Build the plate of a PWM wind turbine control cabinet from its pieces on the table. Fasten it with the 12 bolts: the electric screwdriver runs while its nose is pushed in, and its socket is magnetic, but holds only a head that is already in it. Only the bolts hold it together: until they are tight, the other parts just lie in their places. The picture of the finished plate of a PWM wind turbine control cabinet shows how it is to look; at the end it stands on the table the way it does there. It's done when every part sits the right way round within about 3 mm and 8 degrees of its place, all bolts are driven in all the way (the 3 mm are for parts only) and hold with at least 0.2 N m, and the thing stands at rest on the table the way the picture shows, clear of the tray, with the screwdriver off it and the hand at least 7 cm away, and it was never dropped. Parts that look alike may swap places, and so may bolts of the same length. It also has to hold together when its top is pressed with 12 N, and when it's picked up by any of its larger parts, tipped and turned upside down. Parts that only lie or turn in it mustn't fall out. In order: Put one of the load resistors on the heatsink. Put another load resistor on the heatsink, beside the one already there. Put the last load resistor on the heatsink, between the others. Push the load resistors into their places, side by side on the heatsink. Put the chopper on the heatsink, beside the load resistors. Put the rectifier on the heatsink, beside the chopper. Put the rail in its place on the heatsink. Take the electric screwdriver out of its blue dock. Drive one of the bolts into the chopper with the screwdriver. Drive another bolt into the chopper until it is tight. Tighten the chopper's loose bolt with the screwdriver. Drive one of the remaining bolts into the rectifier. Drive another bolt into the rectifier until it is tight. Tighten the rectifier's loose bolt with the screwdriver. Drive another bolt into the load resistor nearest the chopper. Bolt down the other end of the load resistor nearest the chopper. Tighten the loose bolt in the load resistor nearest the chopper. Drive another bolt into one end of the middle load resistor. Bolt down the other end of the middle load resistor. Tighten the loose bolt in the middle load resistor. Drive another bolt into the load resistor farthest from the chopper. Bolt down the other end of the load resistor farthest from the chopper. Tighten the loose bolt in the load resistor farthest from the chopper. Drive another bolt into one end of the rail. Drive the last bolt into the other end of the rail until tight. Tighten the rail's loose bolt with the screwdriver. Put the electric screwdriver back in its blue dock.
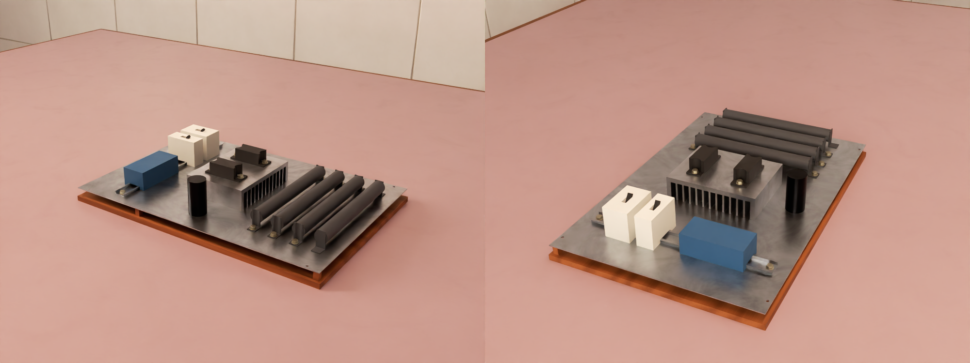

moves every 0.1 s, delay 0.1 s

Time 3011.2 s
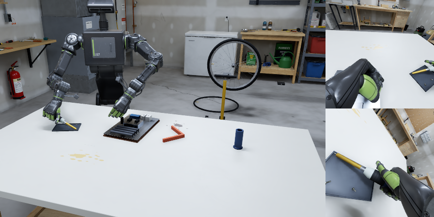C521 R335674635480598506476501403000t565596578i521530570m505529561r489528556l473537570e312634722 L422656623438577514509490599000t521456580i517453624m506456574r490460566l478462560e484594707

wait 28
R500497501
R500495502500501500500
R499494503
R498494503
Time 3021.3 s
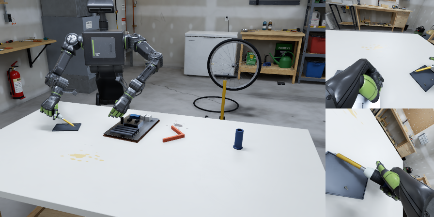C521 R332666635476597504479499402000t565596578i521530570m505529561r489528556l473537570e309633721 L422656623438577514509490599000t521456580i517453624m506456574r490460566l478462560e484594707

R497474482497490512500
R498475480497489513500
R499476481497489513500
R500476482497489513500
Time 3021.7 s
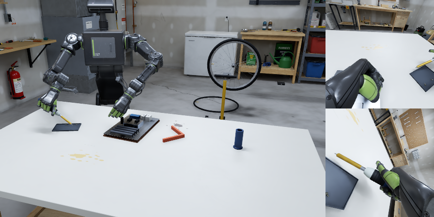C521 R330656626458591495495492400000t565596578i521530570m505529561r489528556l473537570e309627715 L422656622438577514509490599000t521456580i517453624m506456574r490460566l478462560e484594707

R501477482497488513500
R502478483496488513500
R504479484496489513500
R505480484497489513500
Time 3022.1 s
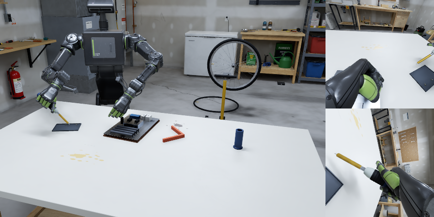C521 R330646617442580482514489402000t565596578i521530570m505529561r489528556l473537570e310622710 L422656623438577514509490599000t521456580i517453624m506456574r490460566l478462560e484594707

R507479485497488513500
R507480486497488513500
R507480487496488513500e499487492
R508481487496488513500
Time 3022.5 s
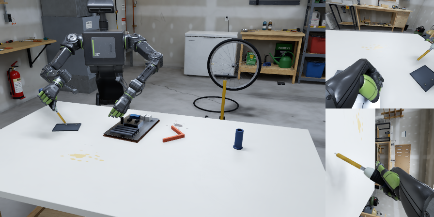C521 R332638609431565468534489406000t565596578i521530570m505529561r489528556l473537570e310617707 L422656622438577514509490599000t521456580i517453624m506456574r490460566l478462560e484594707

R508482488497489513500
R510484488497489513500
R511483489497488513500
R512484490497488513500
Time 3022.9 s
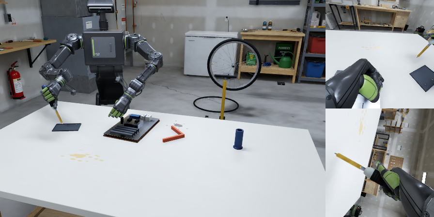C521 R336630603426548453551494414000t565596578i521530570m505529561r489528556l473537570e310613704 L422656622438577514509490599000t521456580i517453624m506456574r490460566l478462560e484594707

R511486491497489513500
R511489492497490512500
R509490494498491510500
R507492496498492507500
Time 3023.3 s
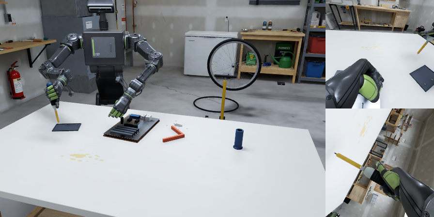C521 R341624598427531439564501424000t565596578i521530570m505529561r489528556l473537570e311610702 L422656623438577514509490599000t521456580i517453624m506456574r490460566l478462560e484594707

R504495499499495505500
hold
hold
hold
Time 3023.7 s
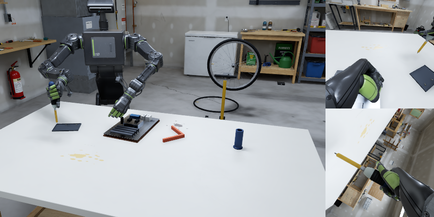C521 R342623597429526434569505427000t565596578i521530570m505529561r489528556l473537570e310609702 L422656623438577514509490599000t521456580i517453624m506456574r490460566l478462560e484594707

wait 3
R500498501
hold
B502505506
B505516520
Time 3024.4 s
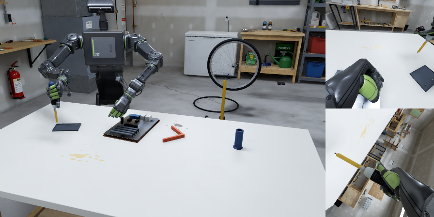C521 R342623596429526435569505427000t565596578i521530570m505529561r489528556l473537570e310609702 L422656622438577514509490599000t521456580i517453624m506456574r490460566l478462560e484594707

B509530537
B512542551
B514551561
B515555566
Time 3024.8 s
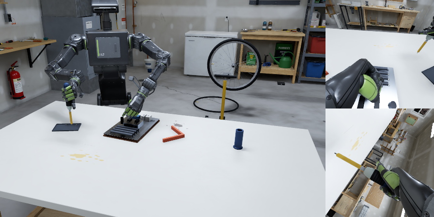C521 R372623590436526428576504435000t565596578i521530570m505529561r489528556l473537570e331609691 L448656624437578508500490599000t521456580i517453624m506456574r490460566l478462560e503594714

B515554565
B513549559
B510539548
B507526533
